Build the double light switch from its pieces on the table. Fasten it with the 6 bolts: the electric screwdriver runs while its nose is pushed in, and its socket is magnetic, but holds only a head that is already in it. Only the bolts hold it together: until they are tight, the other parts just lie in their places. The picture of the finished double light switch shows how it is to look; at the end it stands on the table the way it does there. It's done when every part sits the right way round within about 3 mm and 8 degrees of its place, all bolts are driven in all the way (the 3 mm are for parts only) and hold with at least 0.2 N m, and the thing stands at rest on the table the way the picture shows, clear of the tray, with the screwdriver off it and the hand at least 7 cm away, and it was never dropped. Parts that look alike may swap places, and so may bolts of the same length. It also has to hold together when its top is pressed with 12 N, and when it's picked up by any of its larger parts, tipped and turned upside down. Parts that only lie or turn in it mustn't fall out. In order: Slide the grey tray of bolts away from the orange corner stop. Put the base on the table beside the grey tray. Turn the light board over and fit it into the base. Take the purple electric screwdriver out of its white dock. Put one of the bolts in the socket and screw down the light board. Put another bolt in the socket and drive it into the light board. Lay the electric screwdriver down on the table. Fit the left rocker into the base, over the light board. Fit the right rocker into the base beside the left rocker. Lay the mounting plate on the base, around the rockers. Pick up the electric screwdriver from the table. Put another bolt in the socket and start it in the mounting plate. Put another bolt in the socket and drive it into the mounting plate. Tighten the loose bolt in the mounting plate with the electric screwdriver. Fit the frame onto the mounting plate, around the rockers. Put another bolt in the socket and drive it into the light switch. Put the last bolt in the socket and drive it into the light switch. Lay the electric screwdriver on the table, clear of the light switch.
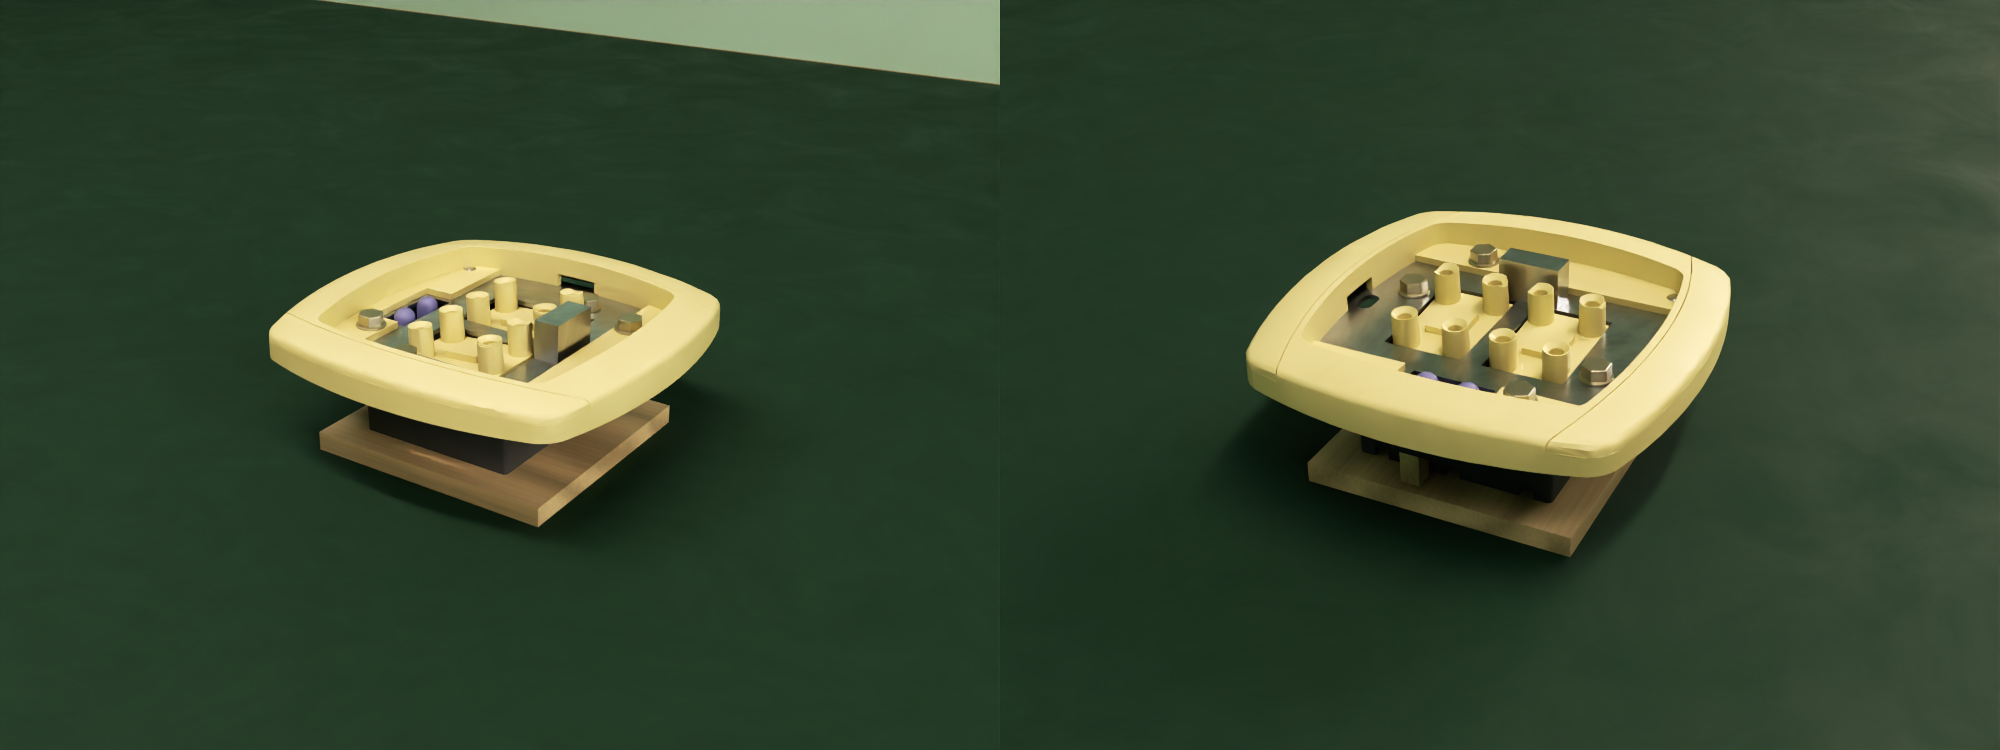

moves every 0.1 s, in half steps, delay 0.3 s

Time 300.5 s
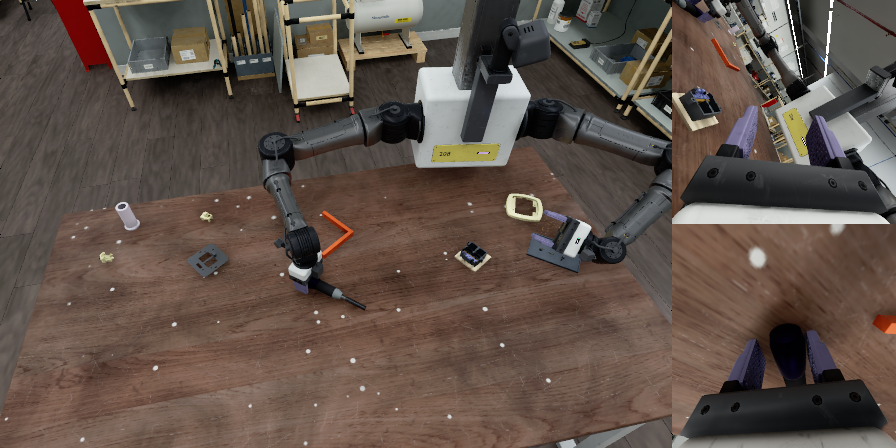C548 R474759424499600502546498589052e451705501 L635721447408479533535421549061e732697480

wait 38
R500498500
R500486500
R500468500498500499510
R498448501497500497500
R493438504495500488500
R485450508486500471500
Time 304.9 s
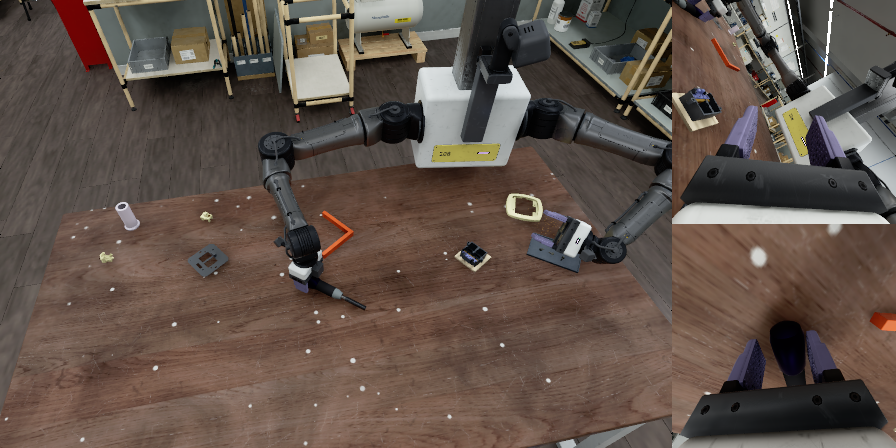C548 R474756424499600502546499589052e451704501 L635721447408479533535421549061e732697480

R478468512477500456500
R480482513477500456500
R485488510482500468500
R493494504490500483500
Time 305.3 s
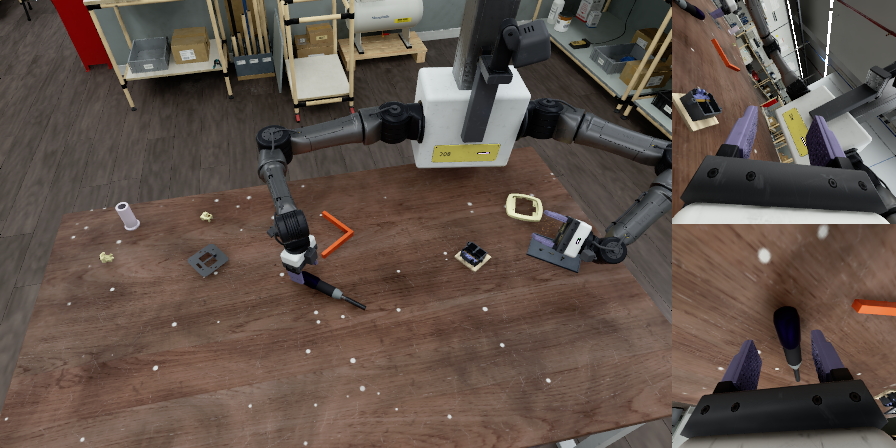C548 R471746425519598492546499589062e448702510 L635721446408479533535421550061e732697480

R498498499
hold
hold
hold
